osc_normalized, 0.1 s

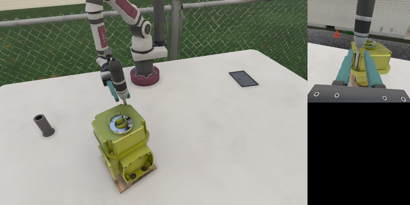R 406 -141 208, 98 20 -7, 20 -98 0, 26. Camera 866 -125 561, -74 15 -65, 22 97 -4

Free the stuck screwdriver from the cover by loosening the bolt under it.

[0.013, 0.006, 0.000, 0.000, 0.000, 0.000, 0.34]
